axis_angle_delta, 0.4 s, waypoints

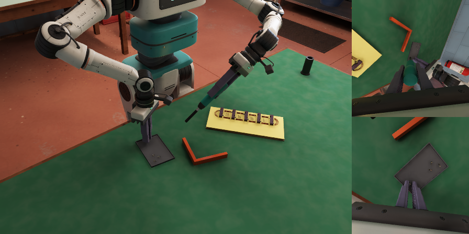R 315 -299 29, 0 0 -100, 47 -88 0, 11. L 429 -77 200, -24 -66 -71, 26 -75 61, 35. Base. Camera 1063 -785 854, -59 50 -63, 63 77 1

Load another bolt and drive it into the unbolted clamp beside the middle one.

right position: 0.4 0.3 -1.0; rotation: 0.52 -0.80 0.29 0.1
left position: 0.0 0.0 0.1; rotation: -0.96 0.28 -0.02 0.2; gripper: 2.4
